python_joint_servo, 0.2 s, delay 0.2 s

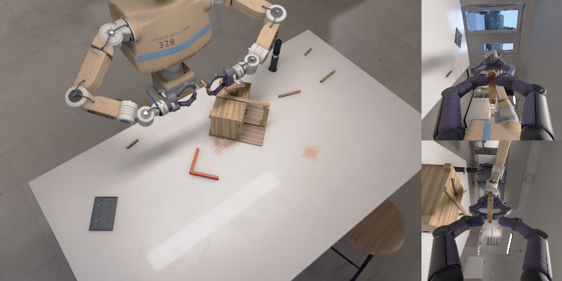R joints 60 58 -64 106 -17 42 68, 399 -108 1071, 2 100 2, 0 -2 100, 22, tips 0 -20 130, 0 19 131. L joints 84 29 -100 97 9 21 -99, 421 -75 1067, 2 -100 -1, 2 -1 100, 7, tips 0 12 129, 0 -11 130. Torso joints 454. Base. Camera 1191 -621 2135, -44 33 -84, 59 81 0
right.servo_j([1.041, 1.009, -1.118, 1.852, -0.289, 0.739, 1.195])
right.gripper.move(0.022)
right.move_thumb(0.000, -0.020, 0.130)
right.move_index(0.000, 0.019, 0.131)
left.servo_j([1.462, 0.502, -1.742, 1.684, 0.160, 0.368, -1.722])
left.gripper.move(0.007)
left.move_thumb(0.000, 0.012, 0.129)
left.move_index(0.000, -0.011, 0.130)
torso.move(0.454)
base.move(0.000, 0.000, 0.000)

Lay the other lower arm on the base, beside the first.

right.servo_j([1.147, 1.024, -1.133, 1.818, -0.405, 0.761, 1.214])
left.servo_j([1.544, 0.544, -1.767, 1.728, 0.066, 0.355, -1.687])
left.gripper.move(0.000)
left.move_thumb(0.000, 0.004, 0.125)
left.move_index(0.000, 0.003, 0.122)
